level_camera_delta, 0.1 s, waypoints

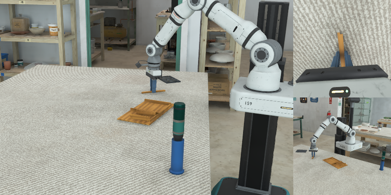R 43 563 1953, -1 100 0, -36 0 93, 14. Base. Camera 1335, 0 30 95, 100 -1 0

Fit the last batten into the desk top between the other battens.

R502492498501499500497 B500500500
